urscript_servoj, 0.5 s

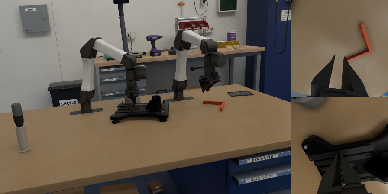R joints 58 10 108 63 89 78, 179 -20 821, -2 1 -100, 33 94 0, 7. L joints -12 9 96 75 90 0, 326 359 875, 1 0 -100, -22 98 0, 24. Camera 1686 -300 1251, -94 22 -26, 24 97 -6
servoj([1.0167, 0.1723, 1.8806, 1.0908, 1.5528, 1.3558]) # right
rq_move(233) # right
servoj([-0.2175, 0.1612, 1.6732, 1.3003, 1.5723, 0.0001]) # left
rq_move(172) # left

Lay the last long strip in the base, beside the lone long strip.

servoj([1.0168, 0.1773, 1.9105, 1.0544, 1.5482, 1.3563]) # right
rq_move(255) # right
